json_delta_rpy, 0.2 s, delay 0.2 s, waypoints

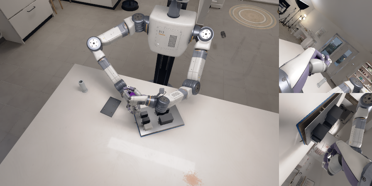R 623 -75 875, 96 24 -12, -25 97 -5, 0, tips 18 41 106, 19 52 107, 7 45 63, -10 43 56, -22 42 51. L 588 -136 1093, -49 -87 5, -86 47 -20, 0, tips 38 -65 101, 20 -35 72, 6 -34 72, -9 -30 70, -22 -30 70. Base. Camera 1045 81 1784, -54 -16 -83, -30 95 2

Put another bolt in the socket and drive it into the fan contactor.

{"right": {"grip": 0.05, "thumb": {"thumb_x": 0.0, "thumb_y": -8.8, "thumb_z": 0.8}, "index": {"index_x": -0.8, "index_y": 10.5, "index_z": 0.8}, "middle": {"middle_x": -0.5, "middle_y": -1.1, "middle_z": 8.1}, "ring": {"ring_x": 0.0, "ring_y": -2.4, "ring_z": 7.9}, "little": {"little_x": 1.0, "little_y": -2.0, "little_z": 4.0}}, "left": {"position": {"x": -0.5, "y": -0.2, "z": 0.9}, "rotation": {"roll": -0.2, "pitch": -0.1, "yaw": 0.1}, "thumb": {"thumb_x": -3.3, "thumb_y": -3.9, "thumb_z": -2.7}, "index": {"index_x": 1.1, "index_y": -7.1, "index_z": -17.9}, "middle": {"middle_x": 0.7, "middle_y": -6.1, "middle_z": -20.9}, "ring": {"ring_x": -1.7, "ring_y": -11.2, "ring_z": -23.7}, "little": {"little_x": -0.3, "little_y": -10.1, "little_z": -24.8}}, "base": {"forward": 0.0, "left": -0.6, "turn_left": 0.0}}
